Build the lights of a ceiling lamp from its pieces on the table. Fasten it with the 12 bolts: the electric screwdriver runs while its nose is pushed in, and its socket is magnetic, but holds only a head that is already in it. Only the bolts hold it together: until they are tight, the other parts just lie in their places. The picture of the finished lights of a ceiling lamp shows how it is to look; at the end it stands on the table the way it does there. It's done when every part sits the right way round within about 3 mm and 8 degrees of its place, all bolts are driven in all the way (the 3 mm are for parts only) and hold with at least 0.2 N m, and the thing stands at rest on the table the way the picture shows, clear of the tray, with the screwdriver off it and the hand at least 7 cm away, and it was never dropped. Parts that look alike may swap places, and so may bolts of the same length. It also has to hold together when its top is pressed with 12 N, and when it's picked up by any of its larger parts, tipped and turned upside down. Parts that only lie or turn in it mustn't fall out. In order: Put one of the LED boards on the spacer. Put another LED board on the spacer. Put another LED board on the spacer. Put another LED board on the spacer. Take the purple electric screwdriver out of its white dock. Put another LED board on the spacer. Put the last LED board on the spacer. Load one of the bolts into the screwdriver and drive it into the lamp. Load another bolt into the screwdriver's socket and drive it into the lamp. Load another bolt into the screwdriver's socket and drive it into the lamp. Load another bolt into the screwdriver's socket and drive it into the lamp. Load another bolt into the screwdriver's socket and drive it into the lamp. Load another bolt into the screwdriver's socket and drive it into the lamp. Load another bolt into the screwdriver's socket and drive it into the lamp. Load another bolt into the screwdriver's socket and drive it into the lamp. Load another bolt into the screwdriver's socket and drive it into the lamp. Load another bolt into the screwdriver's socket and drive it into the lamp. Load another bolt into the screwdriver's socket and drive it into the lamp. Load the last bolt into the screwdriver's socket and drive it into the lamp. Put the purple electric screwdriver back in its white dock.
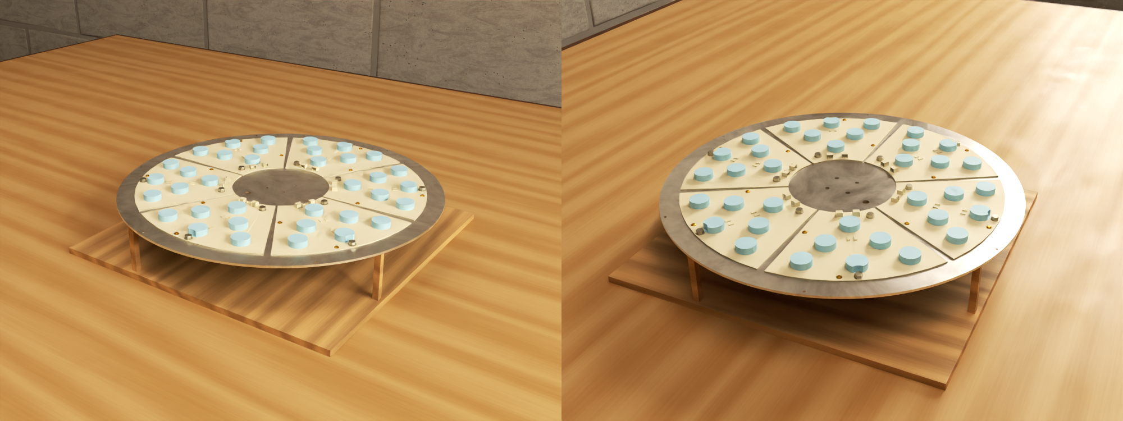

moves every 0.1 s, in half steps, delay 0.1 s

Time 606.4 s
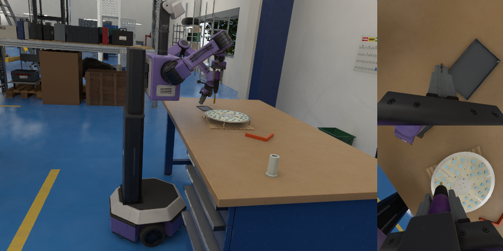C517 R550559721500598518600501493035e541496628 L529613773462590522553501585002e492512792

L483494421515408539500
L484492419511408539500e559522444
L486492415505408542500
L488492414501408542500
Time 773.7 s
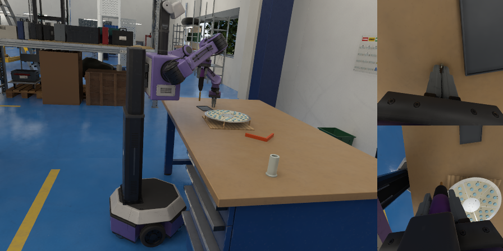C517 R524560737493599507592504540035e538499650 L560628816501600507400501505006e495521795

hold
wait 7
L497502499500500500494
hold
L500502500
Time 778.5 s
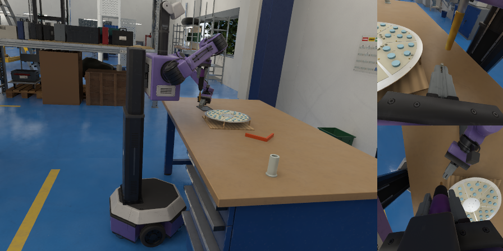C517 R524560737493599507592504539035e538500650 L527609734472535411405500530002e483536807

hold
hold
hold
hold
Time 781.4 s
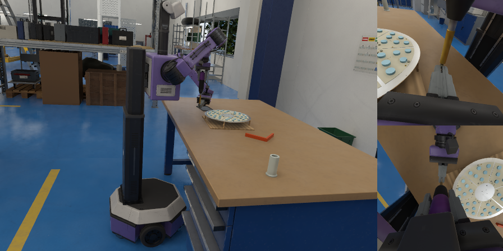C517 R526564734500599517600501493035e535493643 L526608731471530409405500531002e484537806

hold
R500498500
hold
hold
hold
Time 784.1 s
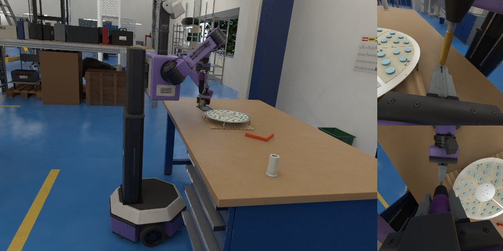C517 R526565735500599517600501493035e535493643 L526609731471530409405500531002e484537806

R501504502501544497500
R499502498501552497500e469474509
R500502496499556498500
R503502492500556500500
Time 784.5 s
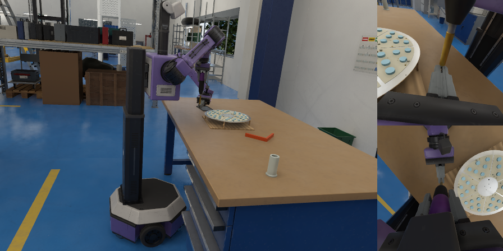C517 R526565735504599517597500476035e532490644 L526609731471531409405500531002e484537806

R507502492500556500500
R509502496500556500500
R508502498497556499500
R505500502497556499500
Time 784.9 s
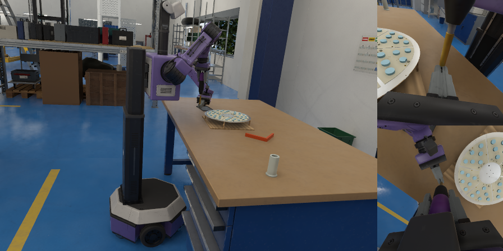C517 R527565734508598516584501446035e525485646 L526609731471531409405500531002e484537806

R501500502497556499500
R497500499498556496500e456482524
R498500496499556498500
R499500494499556498500
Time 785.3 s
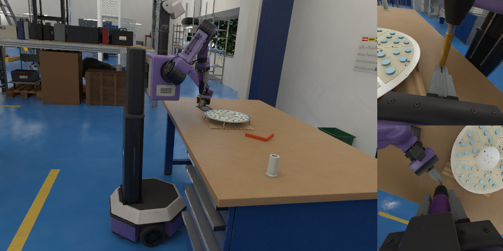C517 R528565735512599512568501426035e520483648 L526609731471531409405500531001e484537806

R504500494500556500500
R504500494499556498500
R502500495499556498500e474496520
R500500496499556498500e485500519
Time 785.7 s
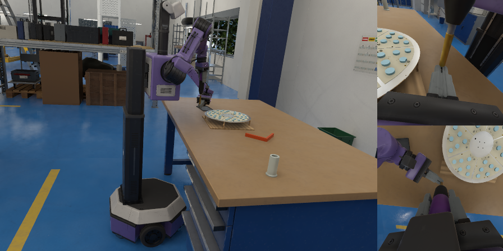C517 R529565734515599507540501408035e513481651 L526609731471530409405500531002e484537806

hold
R501500497497516499500
R500502500497498499500
hold
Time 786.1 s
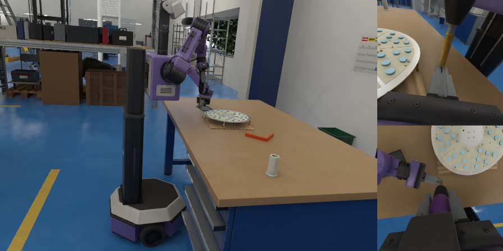C517 R529565733517598504522500402035e513481653 L526608731471530409405500531001e484537806

hold
R499500498500496500500
hold
hold
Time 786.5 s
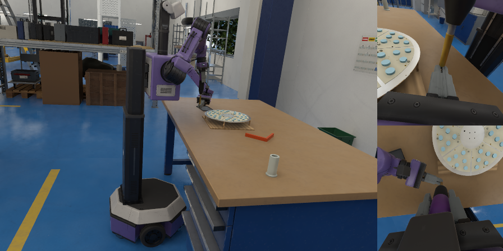C517 R529565734517598504525500403035e513481653 L526609731471530409405500531002e484537806

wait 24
R499498498
R499496498
hold
R498498496497494499500
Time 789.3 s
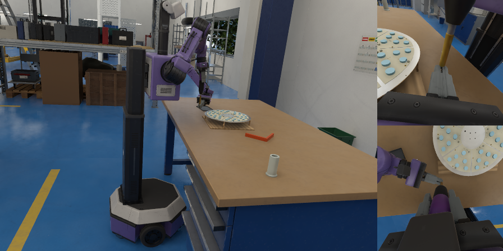C517 R529565733517598505525501403035e513481652 L526608731471530409405500531002e484537806

R498500496497480499500
R498502496497464499500
R500502496498452501500
R504502498498446501500
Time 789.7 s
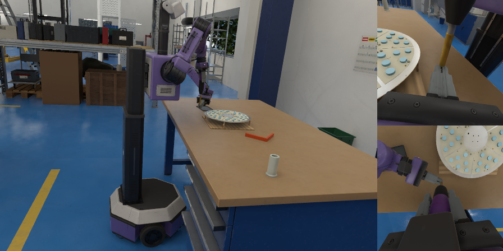C517 R528565733517598507535501406035e514481651 L526608731471530409405500531002e484537806

R503502501497444499500e546520484
R502502504497444499500
R498502505497444499500
R496502504497444499500
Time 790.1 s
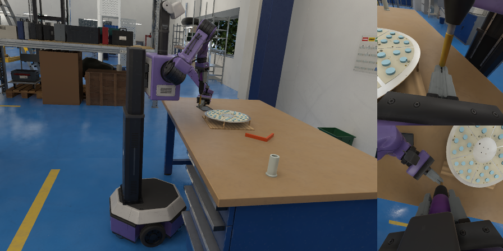C517 R528565734513598512563501422035e522484648 L526609731471531409405500531001e484537806

R494502501499442498500
R494502496499442498500
R497502495499442498500
R499500494497444499500e541530484
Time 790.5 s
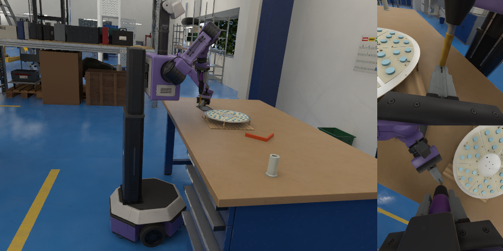C517 R527565734510598515583501444035e528487645 L526609731471531409405500531002e484537806

R501500497497444499500
R500502500497444499500
R499502503497444499500
R498502501497444499500
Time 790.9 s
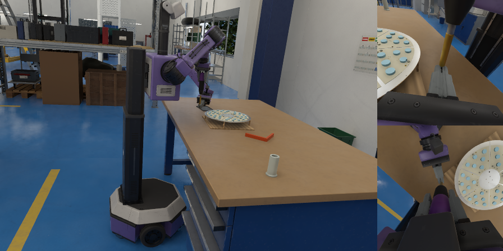C517 R527565734504598517596501471035e534492643 L526609731471531409405500531001e484537806

R498502501497444499500
R497500499499452498500
R499502498499474498500
R500502500499494498500
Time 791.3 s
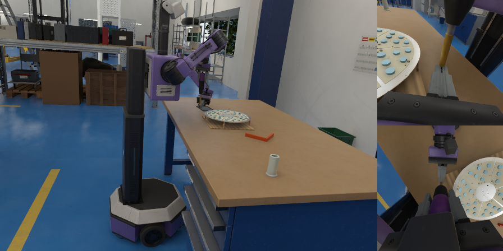C517 R526565734500598518600501494035e537495643 L526609731471531409405500531001e484537806

R500502500499506498500e498500505
hold
hold
R500502500499502498500
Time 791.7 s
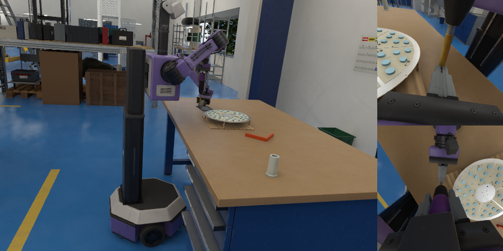C517 R526565735500598518600501494035e538496643 L526609731471531409405500531001e484537806

hold
hold
hold
hold
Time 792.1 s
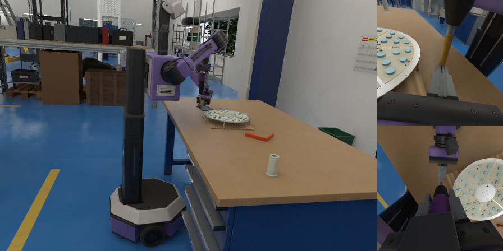C517 R526565735500598517600501493035e537496643 L526609731471531409405500531001e484537806

hold
R501500497
hold
hold
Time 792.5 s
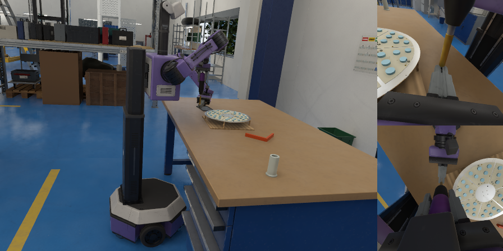C517 R526565734500598517600501493035e537496643 L526609731471531409405500531001e484537806

hold
hold
hold
hold
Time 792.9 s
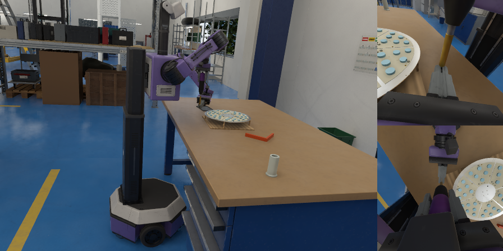C517 R526565734500598518600501493035e538496642 L526609731471531409405500531001e484537806

hold
hold
hold
hold
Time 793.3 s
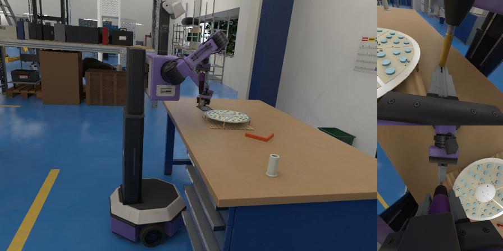C517 R526565734500598518600501493035e538496642 L526609731471531409405500531001e484537806

hold
hold
hold
R500498500
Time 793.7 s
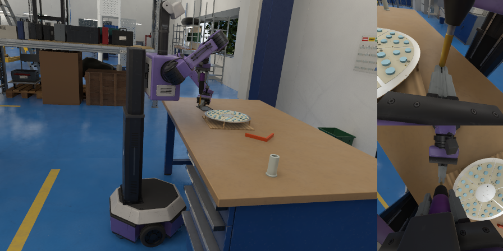C517 R526565734500598518600501493035e538496643 L526609731471531409405500531001e484537806

R500496500
R499496498
R499498498499502498500
R501500497499514498500
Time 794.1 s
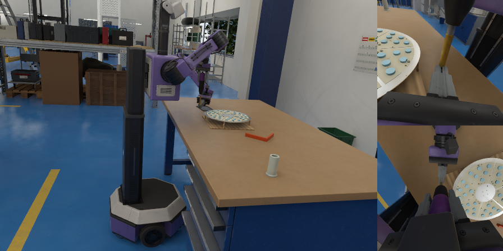C517 R526565734500598518600501493035e537496643 L526608731471530409405500531001e484537806

R505502497499530498500
R505502497499544498500
R504502500499552498500e471474513
R500500500499554498500
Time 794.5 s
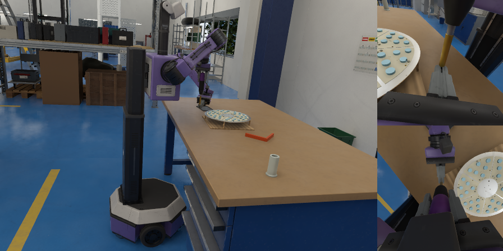C517 R527565734502598517598501479035e536494643 L526609731471530409405500531001e484537806

R497500499498556496500
R498500496499556498500
R499498494499556498500
R503498492500556500500
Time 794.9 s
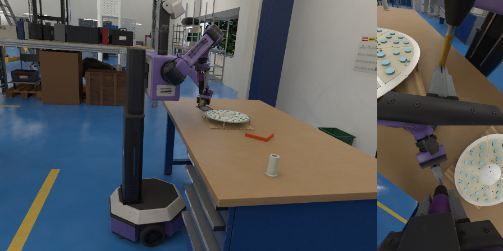C517 R527565734508598515588500452035e530489645 L526609731471530409405500531002e484537806

R505498493498556501500e465478515
R507500496498556501500
R506500499497556499500
R504500500497556499500
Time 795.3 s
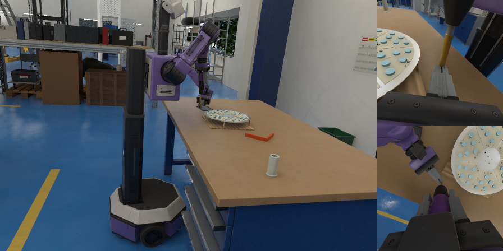C517 R528565734512598513570501429035e525485646 L526608731471530409405500531002e484537806

R501500497497556499500
R500498496499556498500e459484521
R499498494499556498500
R502498495499556498500
